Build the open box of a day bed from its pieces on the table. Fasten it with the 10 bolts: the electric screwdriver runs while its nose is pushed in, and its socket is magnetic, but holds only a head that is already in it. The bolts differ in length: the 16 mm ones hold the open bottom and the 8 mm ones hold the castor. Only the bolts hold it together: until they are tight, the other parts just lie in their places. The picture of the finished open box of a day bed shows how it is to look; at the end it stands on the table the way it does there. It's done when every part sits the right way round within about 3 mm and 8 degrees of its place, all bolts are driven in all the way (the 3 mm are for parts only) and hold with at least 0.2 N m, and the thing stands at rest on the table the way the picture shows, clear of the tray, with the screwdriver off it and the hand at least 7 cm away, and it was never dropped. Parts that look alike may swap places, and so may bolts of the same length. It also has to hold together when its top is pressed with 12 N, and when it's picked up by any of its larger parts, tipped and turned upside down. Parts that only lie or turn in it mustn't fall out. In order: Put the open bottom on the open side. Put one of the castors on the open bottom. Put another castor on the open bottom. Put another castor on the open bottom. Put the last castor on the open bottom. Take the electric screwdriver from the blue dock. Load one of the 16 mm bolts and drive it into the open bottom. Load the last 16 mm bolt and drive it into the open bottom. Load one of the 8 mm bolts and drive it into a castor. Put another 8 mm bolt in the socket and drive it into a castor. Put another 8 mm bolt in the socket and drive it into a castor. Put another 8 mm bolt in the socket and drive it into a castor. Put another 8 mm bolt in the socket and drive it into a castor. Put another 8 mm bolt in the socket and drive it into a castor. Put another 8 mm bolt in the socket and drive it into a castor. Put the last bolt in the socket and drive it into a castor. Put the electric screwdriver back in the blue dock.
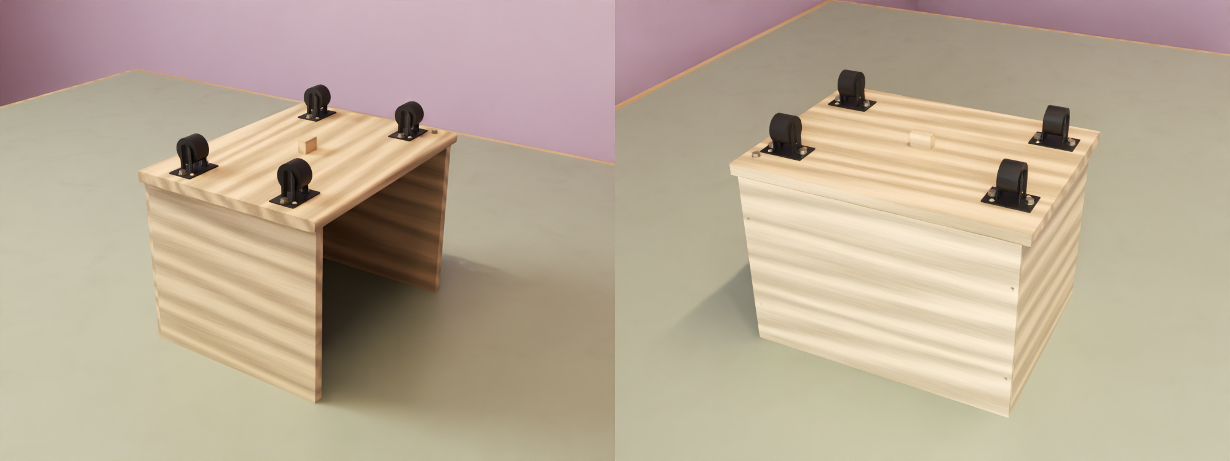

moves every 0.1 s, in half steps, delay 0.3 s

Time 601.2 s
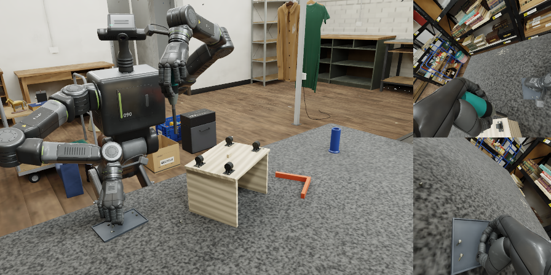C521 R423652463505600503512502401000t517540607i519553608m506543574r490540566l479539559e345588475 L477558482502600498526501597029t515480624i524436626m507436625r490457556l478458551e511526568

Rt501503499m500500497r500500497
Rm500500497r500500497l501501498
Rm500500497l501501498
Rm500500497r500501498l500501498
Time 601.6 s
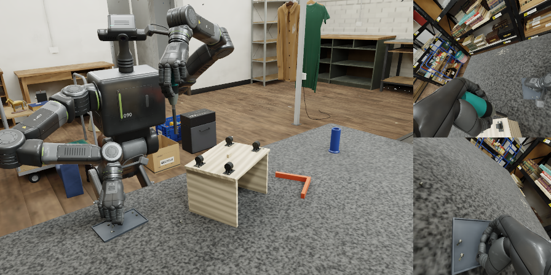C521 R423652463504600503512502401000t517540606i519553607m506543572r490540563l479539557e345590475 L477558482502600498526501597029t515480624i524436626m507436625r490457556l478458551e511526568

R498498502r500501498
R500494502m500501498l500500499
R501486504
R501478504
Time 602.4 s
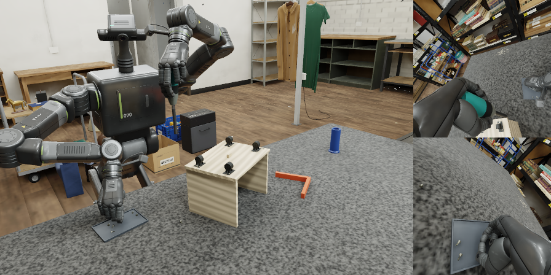C521 R423650463504600503512502401000t518540606i519553608m506544566r490541559l479541554e344589475 L477558482502600498526501596029t515480624i524436626m507436625r490457556l478458551e511526568

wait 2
Rt500502498
Ri501497498
hold
Rt500502499
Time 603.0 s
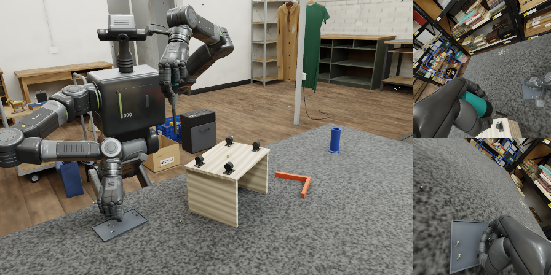C521 R423649463504600503512502401000t518540606i519553608m506544566r490541559l479541554e344588475 L477558482502600498526501597029t515480624i524436626m507436625r490457556l478458551e511526568

hold
hold
hold
hold
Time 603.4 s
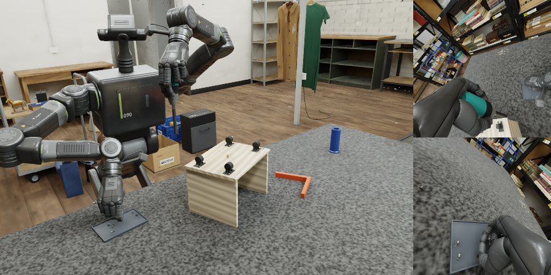C521 R423649463504600503512502401000t518539606i520553608m506544566r490541559l479541554e344588475 L477558482502600498526501597029t515480624i524436626m507436625r490457556l478458551e511526568

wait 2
R500494502 L499496504500502500500
R503484503504504499500 L496494501500512500500
R507472505509510496500 L491492496500528500500
R515462505523526491500 L483488487500548500500
R521456503535540484500 L476488485500562500500
R528454504545552482500 L476488485500558500500
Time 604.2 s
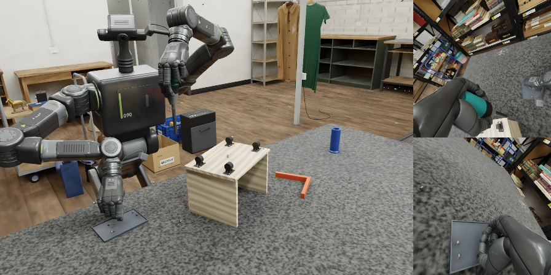C521 R423648463504600504511503401000t518539606i520553608m506544566r490541559l479541554e344588475 L477557482502600498529501596029t515480624i524436626m507436625r490457556l478458551e511527568

R532456505549556481500 L481492490500548500500
R535460509549558481500 L484492493500540500500e466510467
R535460509549560483500 L485492495500538500500
R533462509550560485500 L485494495500532500500
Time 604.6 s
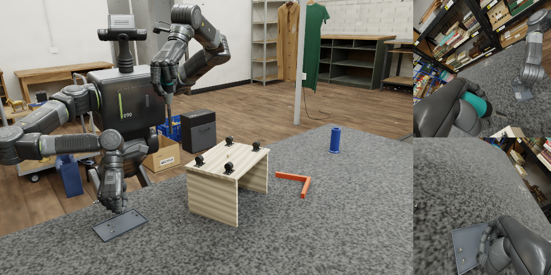C521 R427641465516596521489523403000t518539606i520552608m506544566r490541559l479541554e347586474 L474556477501600498560501580029t515480624i524436626m507436625r490457556l478458551e507532559

R530464507552562486500 L487502497500530500500
R530464507553562488500 L489504496500526500500e464504477
R531462509553562490500 L491504498500526500500
R529464512552560492500 L494508499500516500500e477500489
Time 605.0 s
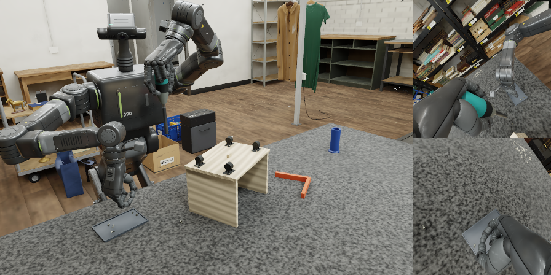C521 R435632467540583540460555427000t518539606i520552608m506544566r490541559l479541554e352586473 L472555473501600498578501563029t515480624i524436626m507436625r490457556l478458551e501534553

R527464512552558494500 L497516503500508500500
R527466512552554496500 L501522504500502500500
R529466512555554498500 L501524506
R529466512557552499500 L501518504
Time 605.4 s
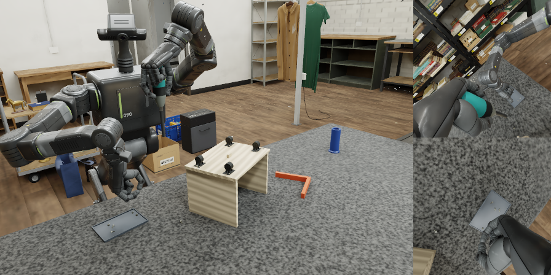C521 R443625469563564544443577471000t518539606i520552607m506544566r490541559l479541554e355587472 L470557471500600497587501549029t515480624i524436626m507436625r490457556l478458551e495535550

R529466512558550501500 L501510504
R530464514560550501500 L501508504
R532462515560548503500 L501508506
R532464515562544504500
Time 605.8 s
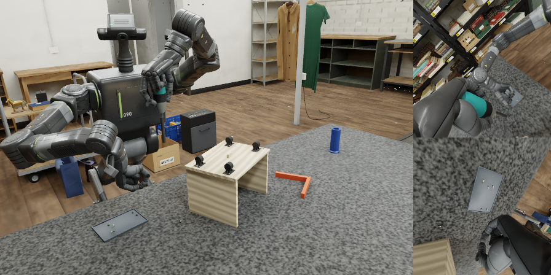C521 R450617470579548538442579521000t518539606i520552607m506544566r490541559l479541554e357589472 L470562471500600498588501548029t515480624i524436626m507436625r490457556l478458551e498537550

R534464515564542504500 L501498504
R534464513566540503500
R532464513566536503500
R530462514564532504500
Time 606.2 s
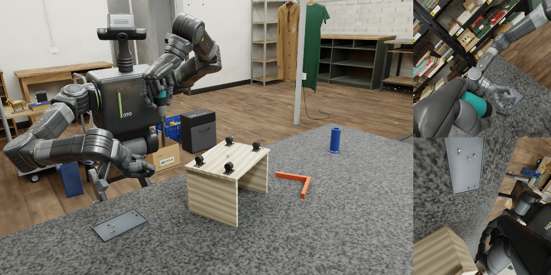C521 R456610471589536528455560566000t518539606i520552607m506544566r490541559l479541554e359593473 L470564471500600498588501548029t515480624i524436626m507436625r490457556l478458551e500539551

R528460514562528504500
R521462512548520502500
R514464507529512500500
R505476505512504499500
